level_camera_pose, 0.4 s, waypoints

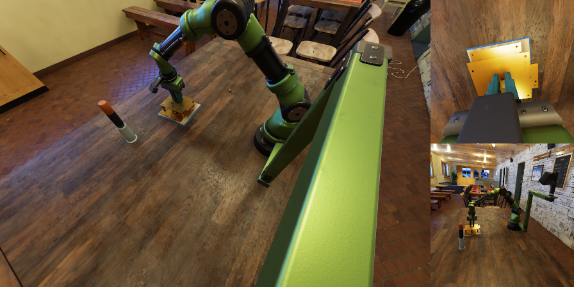R -181 466 568, 6 99 13, 89 1 -45, 15. Camera 534, 0 83 55, 100 0 0
R455617392506599513589501455015

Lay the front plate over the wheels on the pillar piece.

R455614392506599513589501455015
